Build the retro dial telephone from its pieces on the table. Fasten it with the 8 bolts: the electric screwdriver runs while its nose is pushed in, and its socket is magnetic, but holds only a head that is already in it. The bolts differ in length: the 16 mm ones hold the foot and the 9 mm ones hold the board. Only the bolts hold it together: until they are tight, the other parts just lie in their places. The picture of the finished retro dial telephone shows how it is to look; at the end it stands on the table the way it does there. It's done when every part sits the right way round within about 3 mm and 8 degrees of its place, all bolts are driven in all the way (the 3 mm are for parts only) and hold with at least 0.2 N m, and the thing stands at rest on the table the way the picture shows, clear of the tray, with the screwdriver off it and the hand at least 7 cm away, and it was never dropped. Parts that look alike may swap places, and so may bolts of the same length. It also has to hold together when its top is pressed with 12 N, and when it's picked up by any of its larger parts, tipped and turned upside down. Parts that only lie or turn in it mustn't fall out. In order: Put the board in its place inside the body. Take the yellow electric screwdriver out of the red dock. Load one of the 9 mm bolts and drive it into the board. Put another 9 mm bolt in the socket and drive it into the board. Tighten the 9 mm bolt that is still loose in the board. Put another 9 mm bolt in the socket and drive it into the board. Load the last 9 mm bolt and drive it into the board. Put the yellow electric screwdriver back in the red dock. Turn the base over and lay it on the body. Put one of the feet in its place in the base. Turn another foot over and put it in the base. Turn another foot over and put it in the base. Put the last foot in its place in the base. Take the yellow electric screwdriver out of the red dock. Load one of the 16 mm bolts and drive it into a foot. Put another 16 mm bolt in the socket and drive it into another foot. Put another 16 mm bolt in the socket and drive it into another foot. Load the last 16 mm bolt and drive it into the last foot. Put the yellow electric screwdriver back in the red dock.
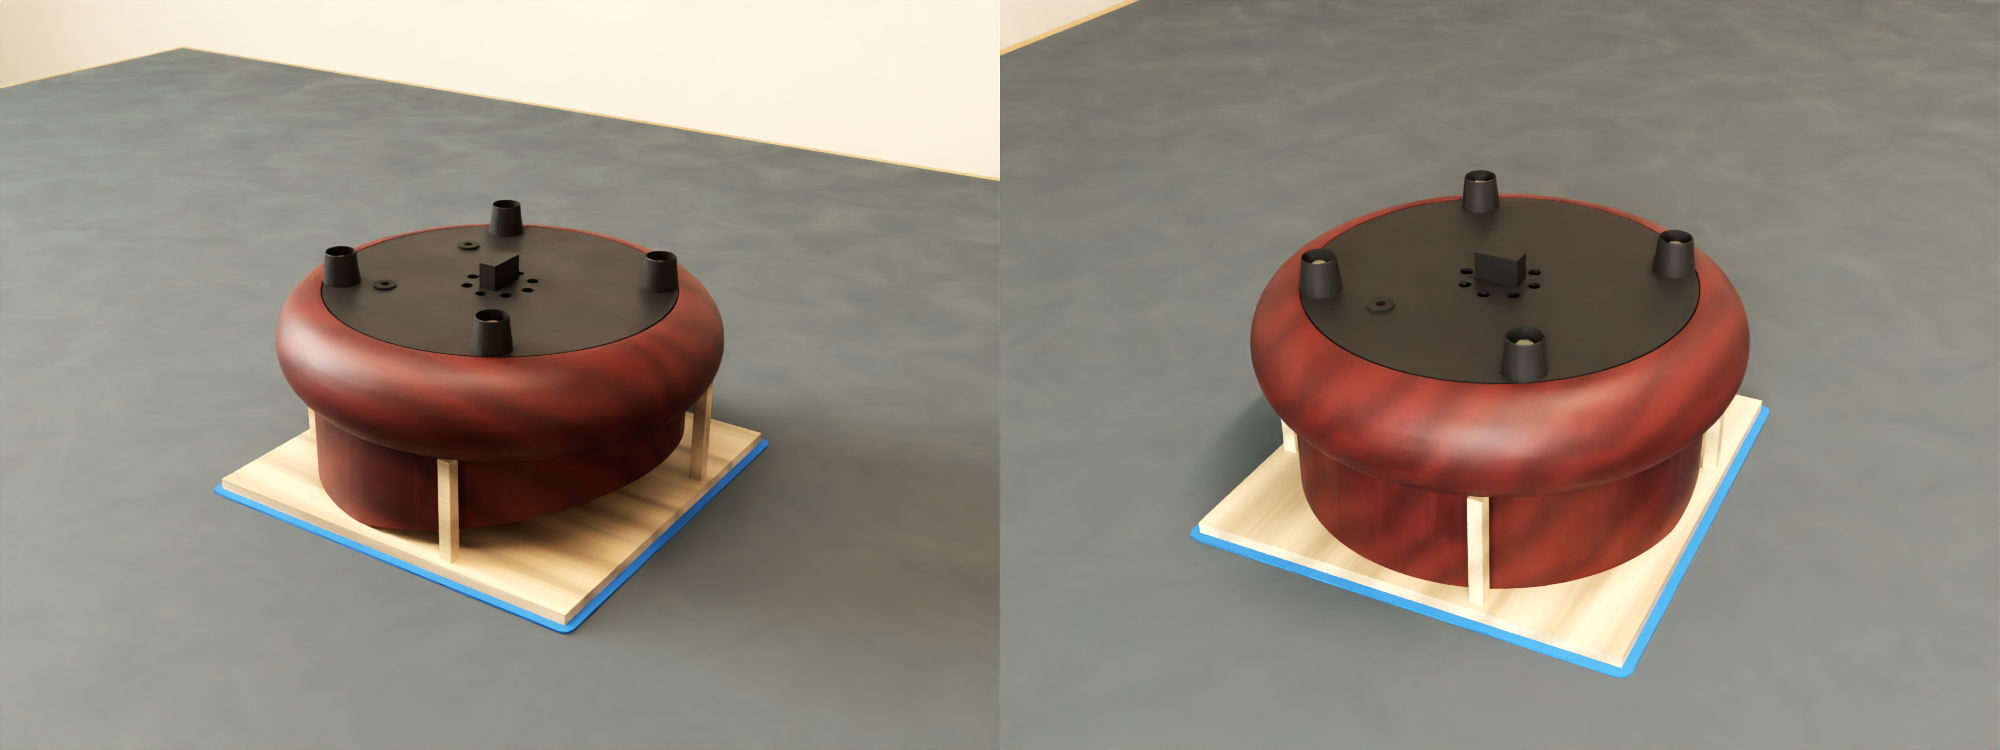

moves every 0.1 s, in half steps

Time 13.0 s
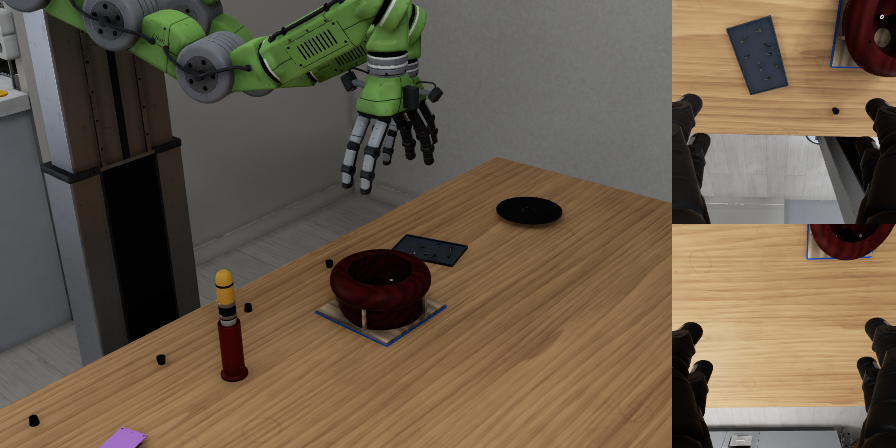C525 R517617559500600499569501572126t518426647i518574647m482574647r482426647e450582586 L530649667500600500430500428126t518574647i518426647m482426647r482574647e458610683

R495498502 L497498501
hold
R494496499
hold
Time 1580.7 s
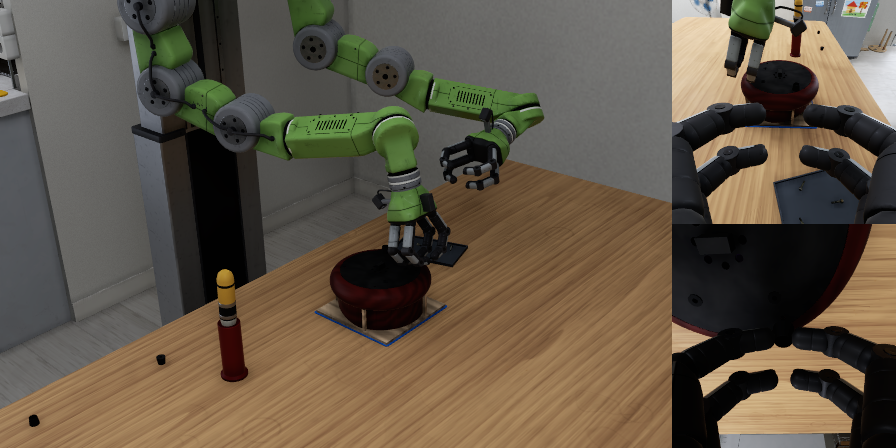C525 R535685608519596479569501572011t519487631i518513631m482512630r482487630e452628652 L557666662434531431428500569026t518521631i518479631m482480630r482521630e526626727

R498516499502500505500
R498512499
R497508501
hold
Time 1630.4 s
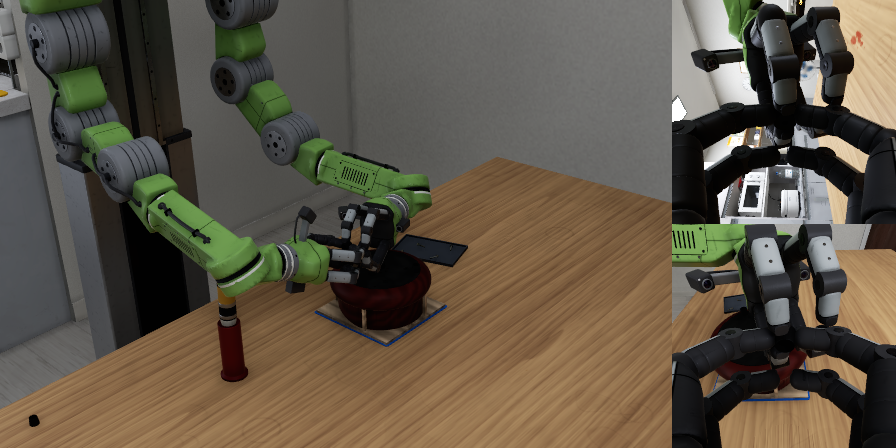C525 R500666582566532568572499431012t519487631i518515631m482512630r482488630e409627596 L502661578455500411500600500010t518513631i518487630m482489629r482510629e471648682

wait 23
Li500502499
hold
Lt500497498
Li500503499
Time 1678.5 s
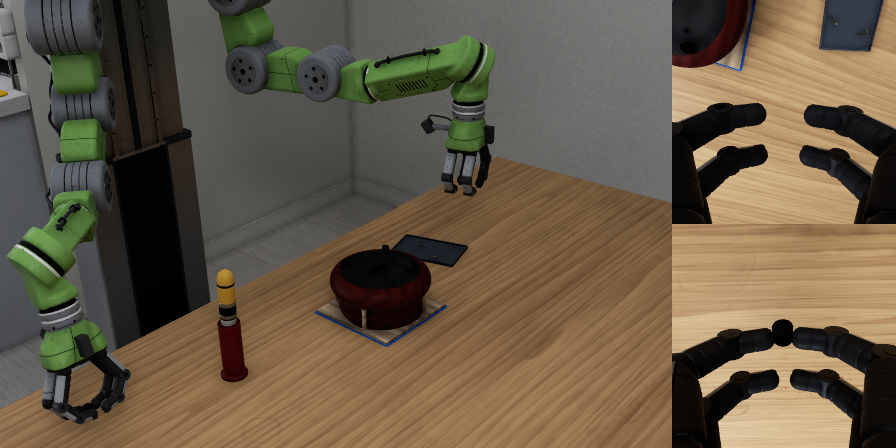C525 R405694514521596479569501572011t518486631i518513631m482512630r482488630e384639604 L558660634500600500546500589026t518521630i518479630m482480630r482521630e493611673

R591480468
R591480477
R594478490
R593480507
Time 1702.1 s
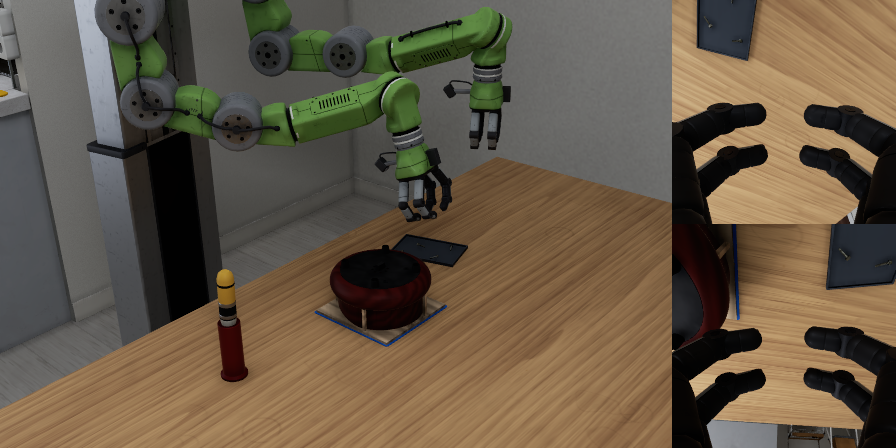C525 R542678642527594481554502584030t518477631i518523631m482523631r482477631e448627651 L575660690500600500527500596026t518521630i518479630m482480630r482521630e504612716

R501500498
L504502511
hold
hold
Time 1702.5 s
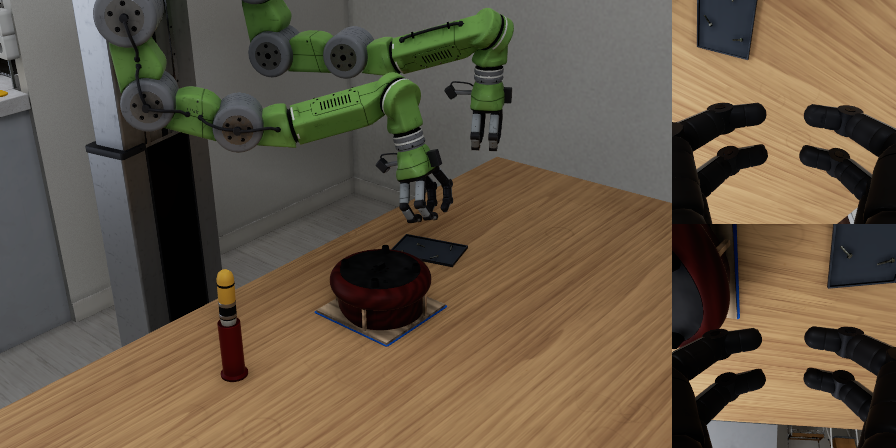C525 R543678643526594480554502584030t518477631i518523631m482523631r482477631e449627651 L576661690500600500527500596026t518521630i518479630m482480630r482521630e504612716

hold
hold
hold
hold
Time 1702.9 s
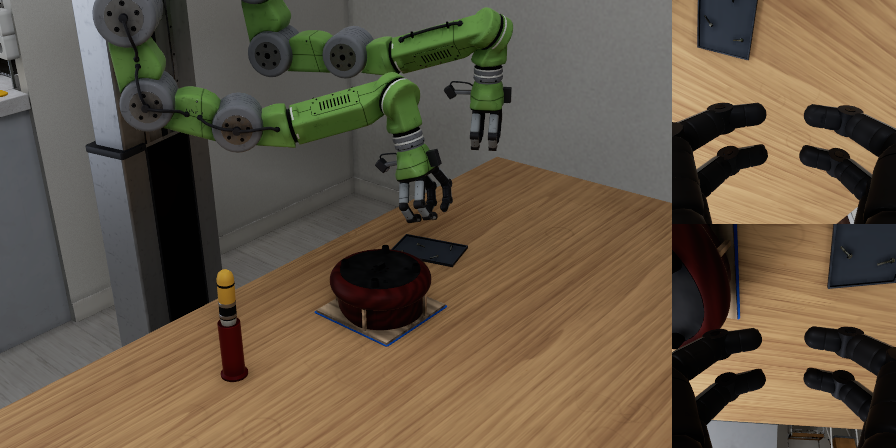C525 R542678642527594481554502584030t518477631i518523631m482523631r482477631e449627651 L576660690500600500527500596026t518521630i518479630m482480630r482521630e504612716

hold
hold
hold
hold
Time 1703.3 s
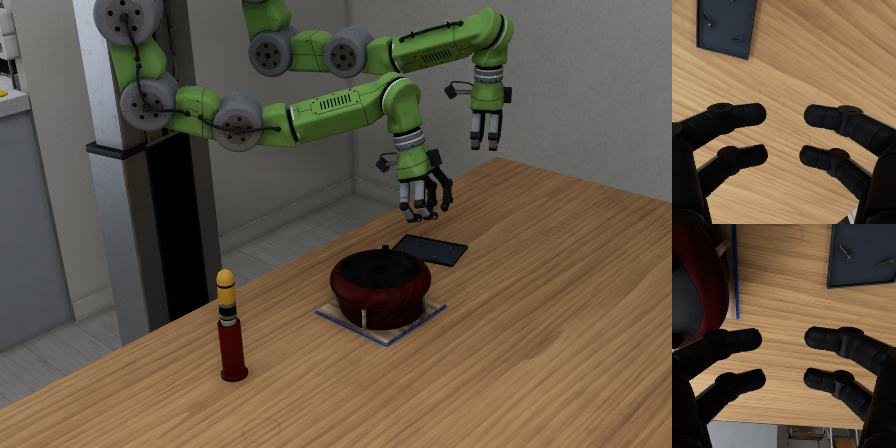C525 R543678643527594481554502584030t518477631i518523631m482523631r482477631e449627651 L576661690500600500527500596026t518521630i518479630m482480630r482521630e504612716

R496498498
R498486499
R497474501
R497476501 L497498501
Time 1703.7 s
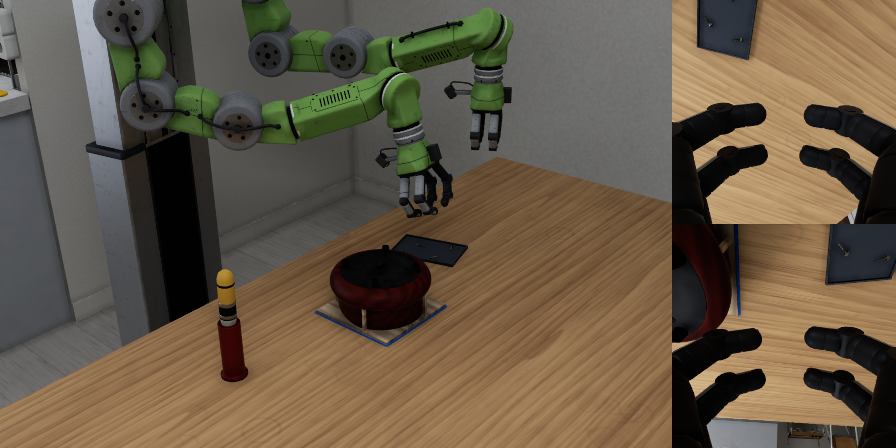C525 R543675643527594481554502584030t518477631i518523631m482523631r482477631e449626651 L576661690500600500527500596026t518521630i518479630m482480630r482521630e504612716

hold
hold
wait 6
Ri500501500
Rt500492507i500508507m500508507r500492507
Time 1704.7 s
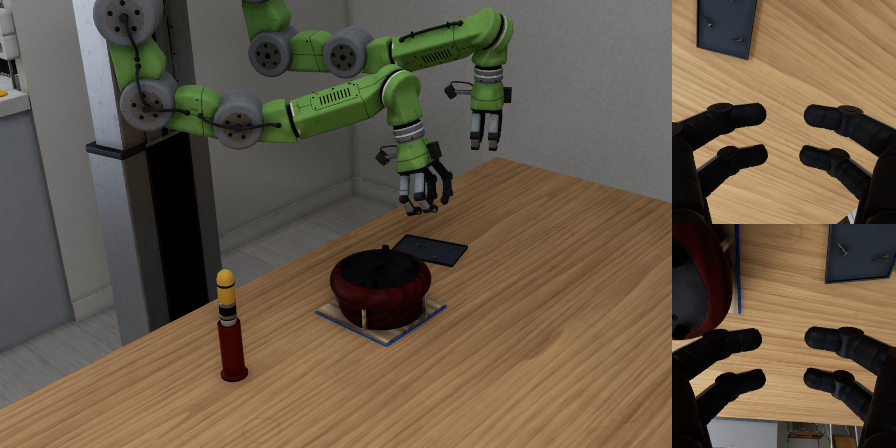C525 R543674643527594481554502584030t518477631i518523631m482523631r482477631e449626651 L576661690500600500527500596026t518521630i518479630m482480630r482521630e504612716

Rt500477515i500525515m500525516r500475516
Rt500459516i500539516m500539516r500461516
Rt500460508i500541508m500541508r500459508
Rt500473501
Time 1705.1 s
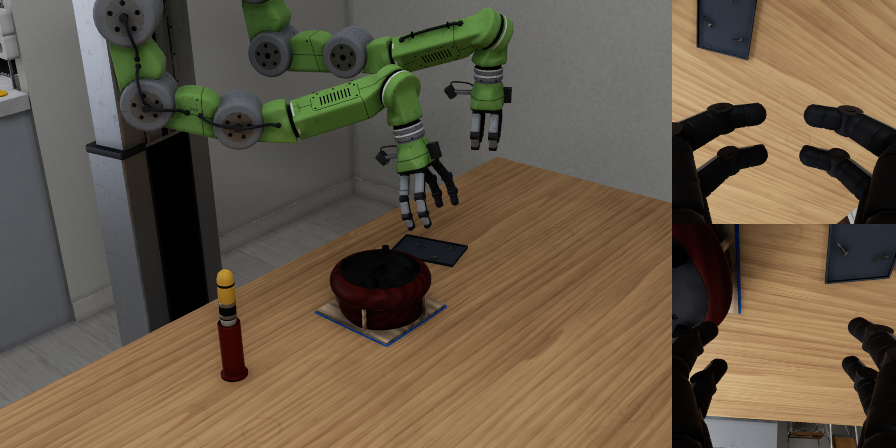C525 R543674643527594481554502584116t519434648i518566648m482566648r482434648e449626651 L576661690500600500527500596026t518521630i518479630m482480630r482521630e504612716

Rt500487498i500514498m500514498r500486498
Rt500495499i500505499m500505499r500495499
hold
hold
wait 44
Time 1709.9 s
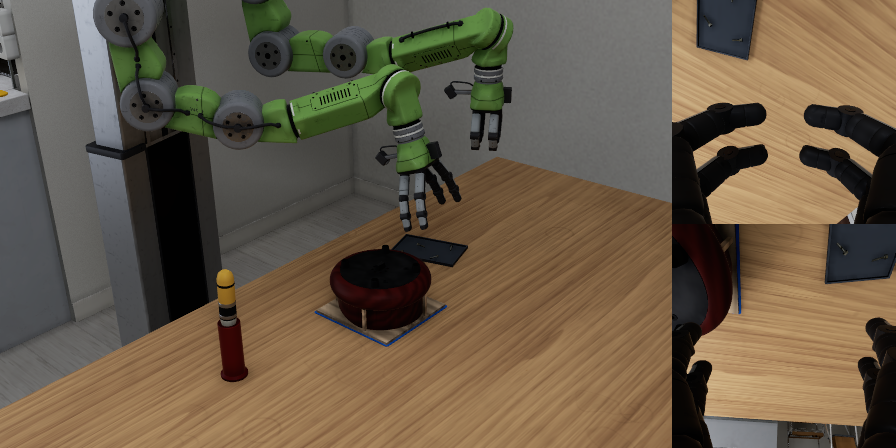C525 R543674643527594481554502584126t519426646i518574647m482574646r482426647e449626651 L576661690500600500527500596026t518521630i518479630m482480630r482521630e504612716

R495496498497498501500t500506500i500495500m500495500r500505500 L495500498t500504500i500495500m500495500r500505500
R486492492492494503500 L490504493500498500500t500507500i500492500m500492500r500508500
R474486484485488509500t500510500i500491500m500491500r500509500 L482510486500494500500t500503500i500496500m500496500r500504500
R459482475476480515500t500510500i500489500m500489500r500511500 L471518476500490500500t500507501i500493500m500493500r500507500
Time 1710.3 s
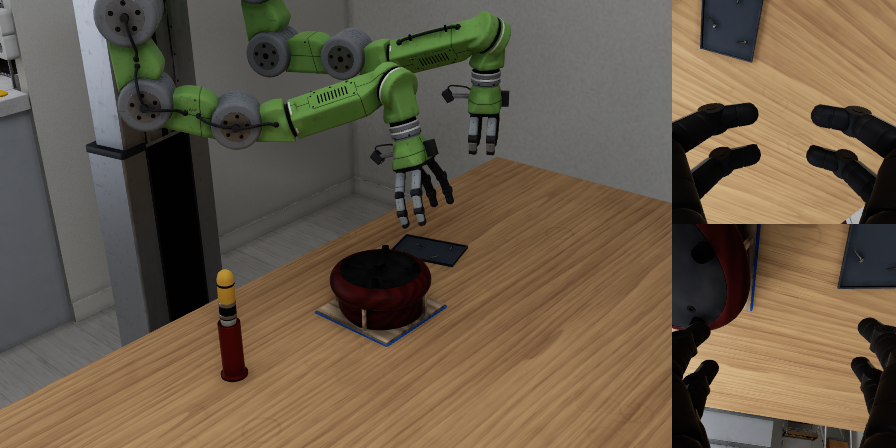C525 R539672640524594474547512587115t519435647i518566647m482566647r482434647e448626651 L574663688500600500524500597037t518526630i518474631m482474630r482526630e503612715

R442480468466472522500t500502501i500495501m500495501r500505501 L459526469500484500500t500502500i500498500m500497500r500502500
R428482461459466528500t500505502i500491502m500490502r500509502 L448532464500480500500t500507502i500493503m500492503r500507503
R421484456457464533500t500504501i500493502r500507502 L442534463500480500500t500501500i500498500m500498500r500502500
R417488454456464540500t500506500i500492501m500492501r500508501 L439536464500480500500t500505504i500493505m500494505r500507505
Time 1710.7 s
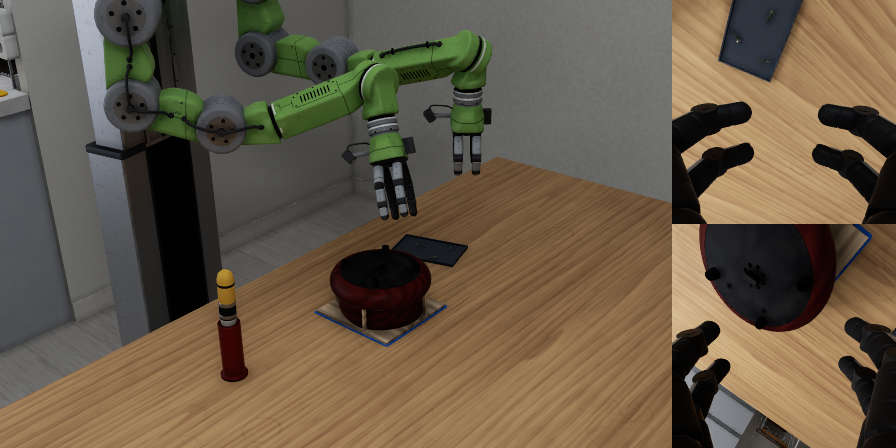C525 R523668631513587452517546587099t519441648i518556649m482556649r482443649e440628653 L563670680500600500509500600047t518532631i518468632m482468632r482531632e495617714

R418494453457466542500r500505500 L440534469500480500500
R419498451460468546500t500504500i500495500m500495500r500506500 L439536470499480502500t500507509i500491511m500490512r500509511
R416500452461472548500 L438534472499480502500t500504504i500497504m500497504r500503504
R416502452465474550500t500505500i500494499m500494499r500506499 L439532475500480500500t500506509i500494509m500494509r500506509
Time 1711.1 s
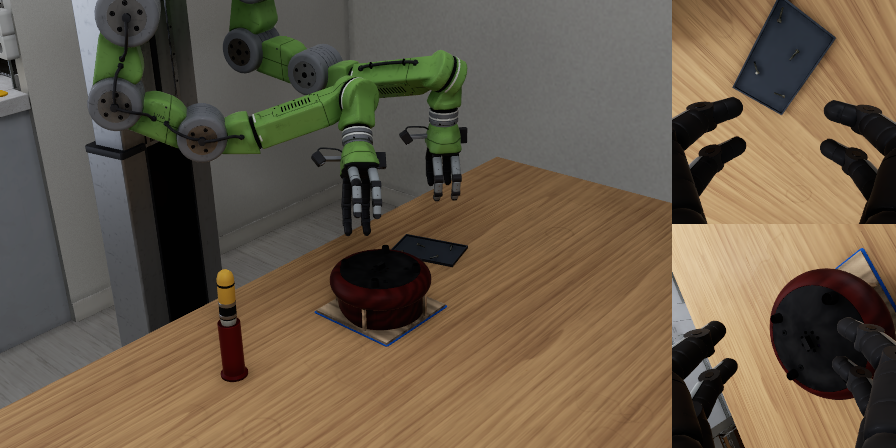C525 R505668620500571430478568570090t519446648i518551649m482551649r482449649e430632653 L549678674500600500493500600062t519538639i518460641m482460641r482540640e485620715

R417502450466476553500t500505499i500494499m500494499r500506499 L438530477500480500500t500503503i500499501m500500501r500501501
R418502448467478555500t500506499i500494499m500494499r500506499 L436528480500480500500t500505506i500494505m500494505r500506505
R418504448468480558500t500507499i500493499m500493499r500507499 L442524483500482500500t500511504i500491503m500490503r500509503
R418508448471484559500t500508500i500492499m500492499r500507499 L450520489500484500500t500516503i500485503m500485503r500515503
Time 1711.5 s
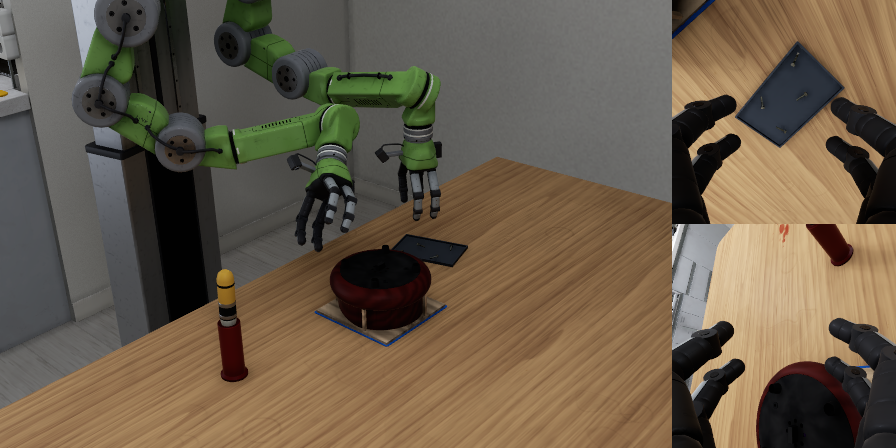C525 R487668608487550414439564547074t519453647i518543647m482543647r482457647e420636651 L537684670501600501479499598080t519548647i518452646m482451646r482548646e477623717

R419510446473488560500t500508500i500492499m500492499r500508499 L462516492499488502500t500518501i500483501m500483501r500517501
R423514448475492561500t500508500i500492499m500492499r500508499 L476510496499492502500t500515500i500482500m500482500r500518500
R424518449475494561500t500509499i500490499m500490499r500510499 L487504499t500517500i500482500m500482500r500518500
R424520449477498562500t500509499i500490499m500490499r500510499 Lt500511500
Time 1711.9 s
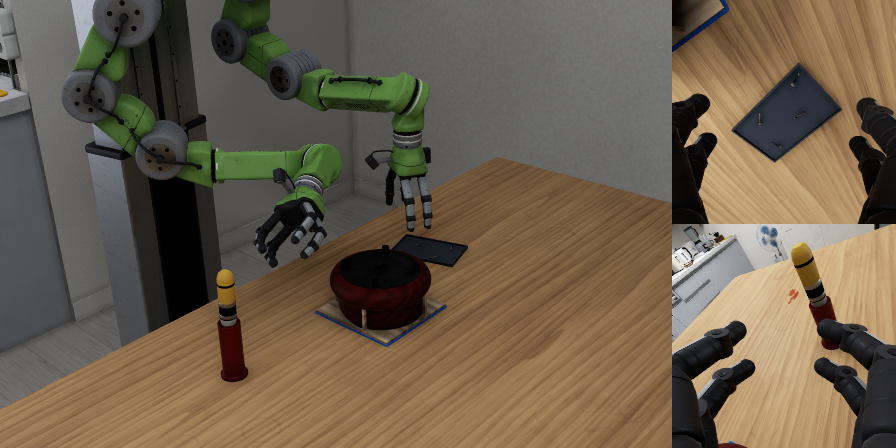C525 R469670596474524406412535533053t518464646i518533646m482533646r482467646e411639650 L532686669500600501474499597125t519570647i518429647m482429647r482571647e473624719

R426522454479502561500t500509499i500490499m500490499r500510499 L497498501t500507500
R437522461483502554500t500509499i500491499m500491499r500509499 Lm500499500
R448520468488502543500t500499501i500505501m500505501r500495501
R465518480491504529500t500496501i500507501
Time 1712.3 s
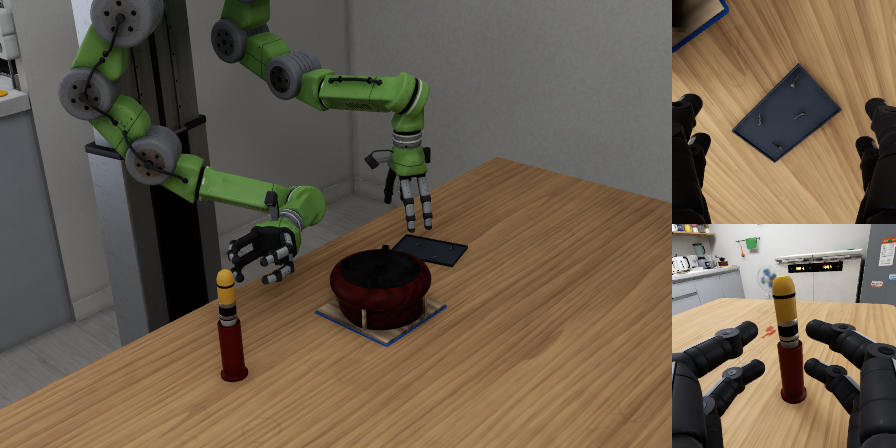C525 R456675588467502406406503533041t518470646i518528646m482528646r482472646e407641649 L532686669500600500474499597126t519574647i518426647m482426647r482574647e473624719

R480512491495502515500
R492504499498500505500
R497500501m500501500
hold
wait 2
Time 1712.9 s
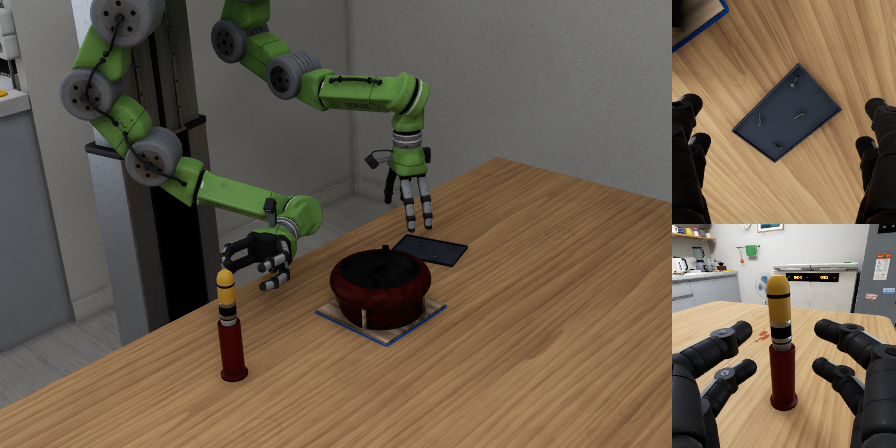C525 R455676587467499406406500533049t518467647i518533646m482533647r482467647e407642649 L532686669500600501474499597126t519574647i518426647m482426647r482574647e473624719

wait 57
Rt500501500r500501500
R497500492i500499500m500499500
R493500482499500502500t500502500i500498500m500498500r500502500
R486500467t500503499i500495499m500495499r500505499
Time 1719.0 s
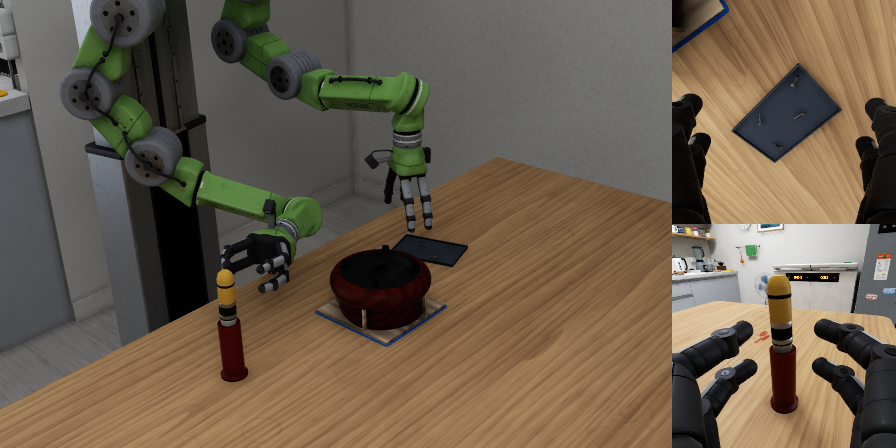C525 R454676585467499406406499533048t518468647i518532646m482532647r482468647e407642649 L532686669500600500474499597126t519574647i518426647m482426647r482574647e473624719

R484502453498500504500t500506499i500491499m500491499r500509499
R482502446t500507498i500490498m500490498r500510498
R483500444499498502500t500505499i500494499m500493499r500507499
R484500451499498502500t500498501i500504501m500504501r500496501
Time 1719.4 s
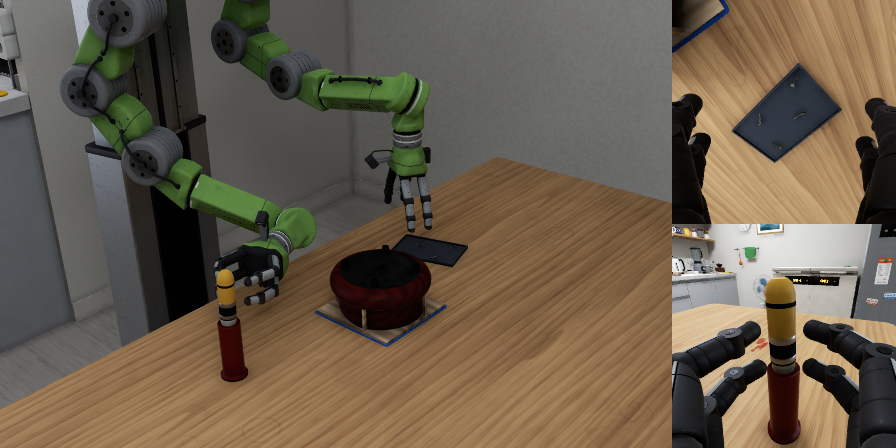C525 R451676573466497406406498534031t518475645i518523645m482523645r482477645e406641648 L532686669500600500474499597126t519574647i518426647m482426647r482574647e473624719

R487500461
R490500474
R493498486
R496498494
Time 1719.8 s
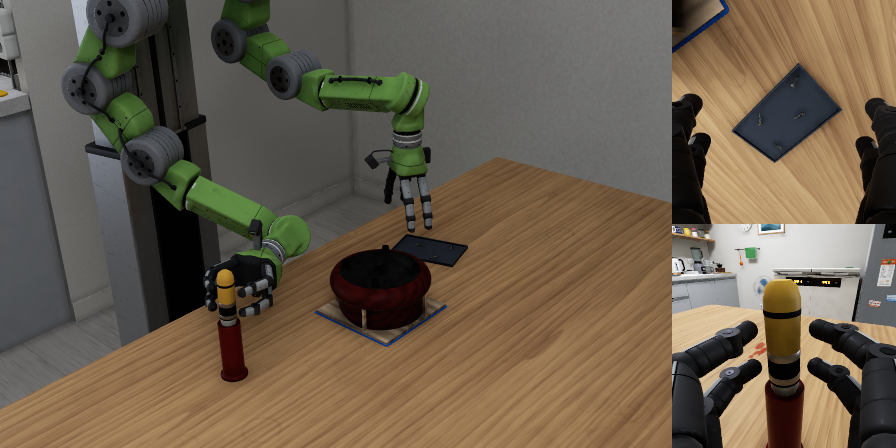C525 R449676567467497406406497533041t518472647i518528646m482529646r482472647e406641648 L532686669500600500474499597126t519574647i518426647m482426647r482574647e473624719

hold
hold
hold
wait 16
R499496502
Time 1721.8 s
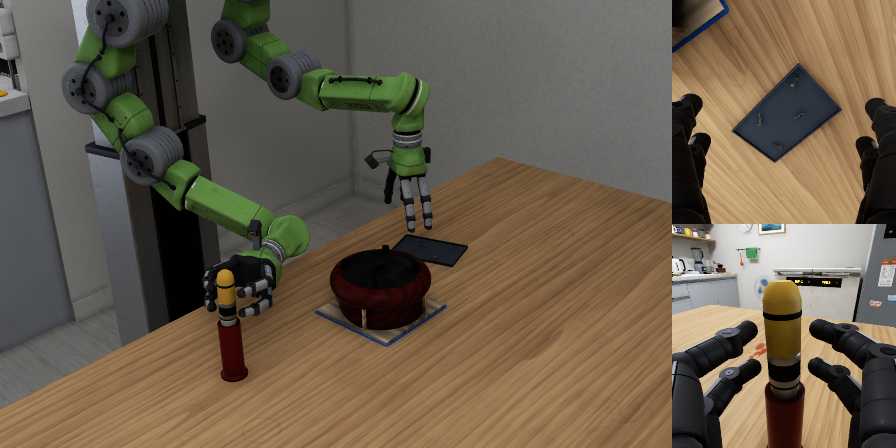C525 R449676567467497406406497533041t518472647i518529646m482529646r482471647e406641648 L532686669500600501474499597126t519574647i518426647m482426647r482574647e473624719

hold
R499496502
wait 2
R497498501
hold
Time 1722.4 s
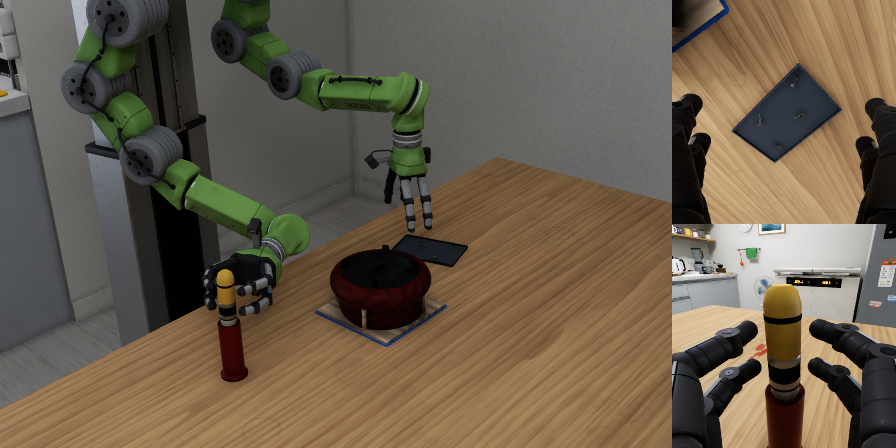C525 R449675567467497406406497533041t518472647i518529646m482529646r482471647e406641648 L532686669500600501474499597126t519574647i518426647m482426647r482574647e473624719

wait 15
Rt500505500i500495500m500495500r500505500
hold
hold
Rt500504499i500494499m500494499r500506499
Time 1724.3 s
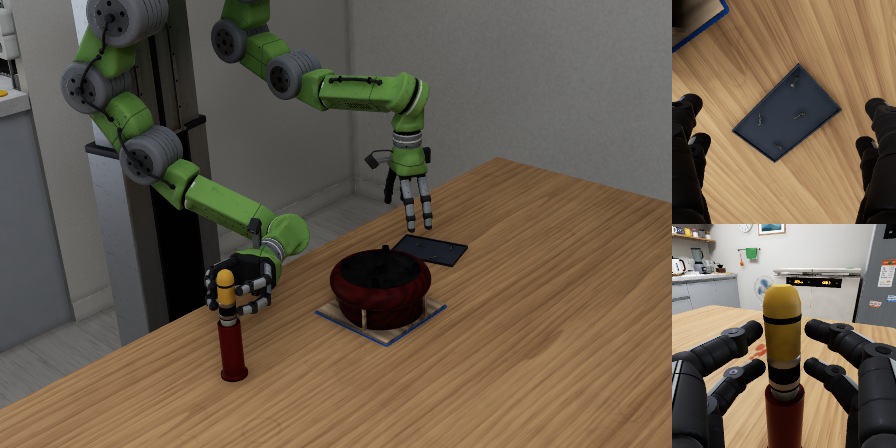C525 R449675567467497406406497533032t518476647i518524646m482525646r482476647e406641648 L532686669500600501474499597126t519574647i518426647m482426647r482574647e473624719

Rt500508498i500489497m500488497r500512497
Rt500513496i500482494m500482494r500519494
Rt500514495i500480493m500481493r500520492
Rt500512496i500483494m500483494r500518494
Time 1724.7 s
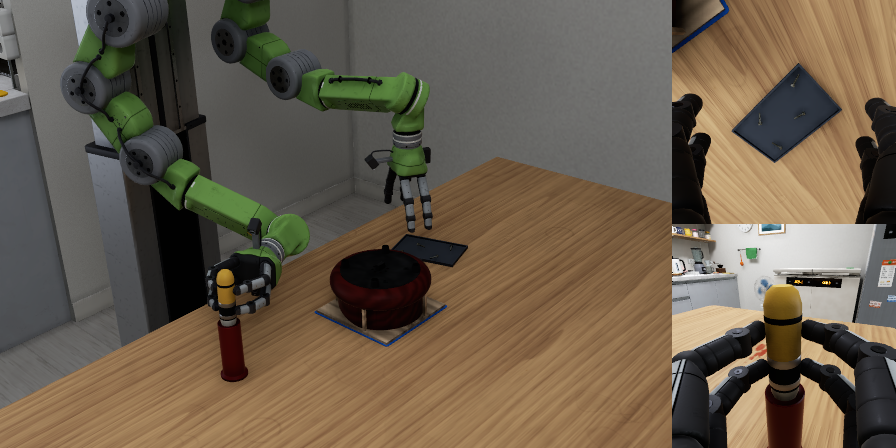C525 R449675567467497406406497533024t518480646i518520645m482520645r482480646e406641648 L532686669500600501474499597126t519574647i518426647m482426647r482574647e473624719

Ri500482493m500482493r500518493
Rt500512495r500519493
hold
hold
hold
hold
Rt500512496
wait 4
Rt500513495i500481493m500481493r500520492
Rt500522490i500468484m500468484r500532484
Rt500529485i500460477m500460477r500540476
Rr500541476
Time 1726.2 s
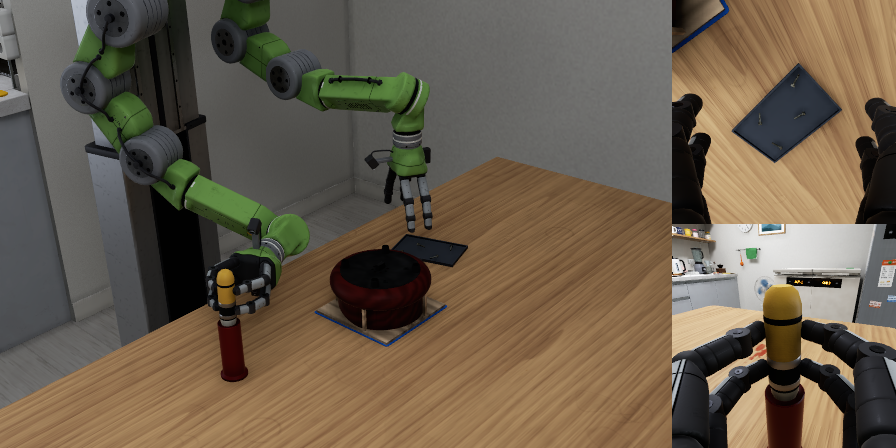C525 R449675567467497406406497533022t519481645i518519645m482519645r482481645e406641648 L532686669500600501474499597126t519574647i518426647m482426647r482574647e473624719

Rm500461477
hold
Rr500540476
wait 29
R499498502
R499494502 L498500504498498499500
R499486502 L499500506
R499468502
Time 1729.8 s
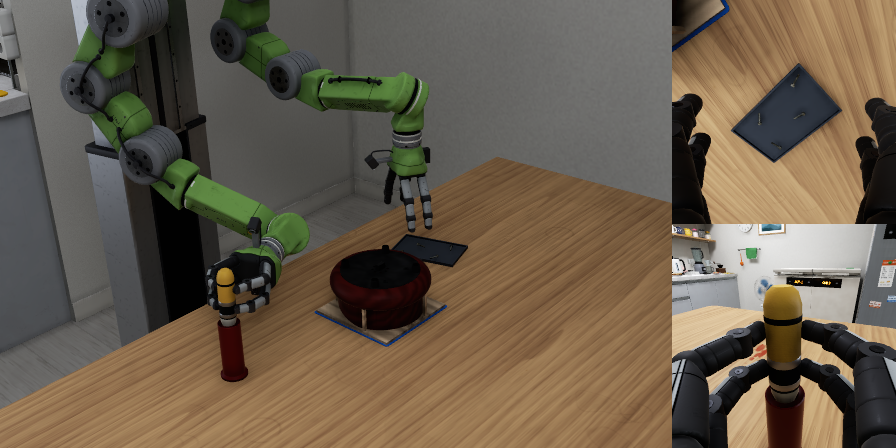C525 R449674567467497406406497533022t519481645i518519645m482519645r482481645e405641649 L532686669500600500473500596126t519574647i518426647m482426647r482574647e473624719

R497452501
R498434499
R500420500
R502408501
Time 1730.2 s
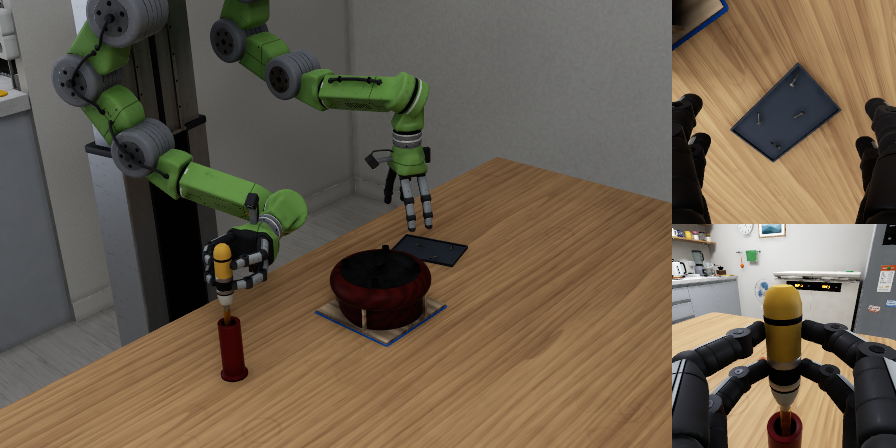C525 R449661566467498406406497533022t519481645i518519645m482519645r482481645e401637650 L532686669500600500473500596126t519574647i518426647m482426647r482574647e473624719

R502406501
R501416503 L499500502
R500430504502500496500
R503438508504500491500
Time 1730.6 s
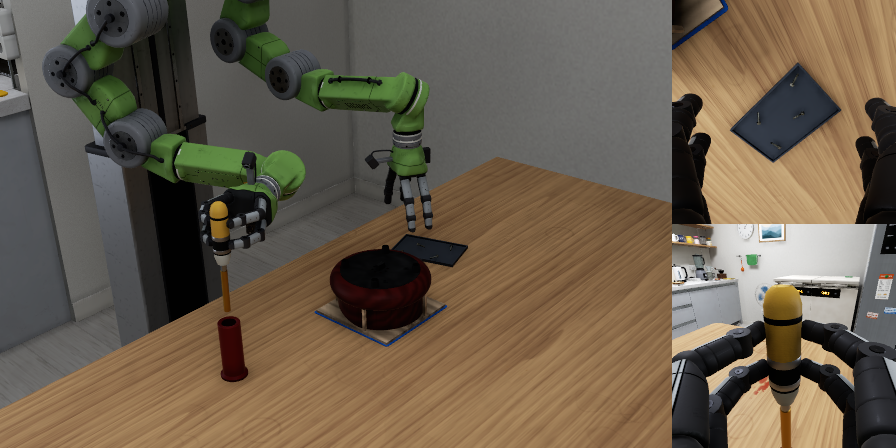C525 R449643567467499406406498533022t519481645i518519645m482519645r482481645e398632651 L532686669500600500473500596126t519574647i518426647m482426647r482574647e473624719

R509444510507498485500
R516452514512496479500
R520462518514496473500
R523478523518498471500
